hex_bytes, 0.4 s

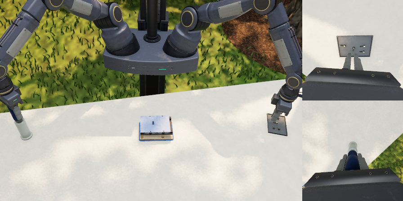R -519 786 738, 1 100 0, -79 1 61, 33. L 536 882 815, -8 100 3, -35 0 -94, 9. Base. Camera 920, 0 69 72, 100 0 0

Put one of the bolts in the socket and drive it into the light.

800800800800800800FFF8087FF82E8007ED844E9D800800800
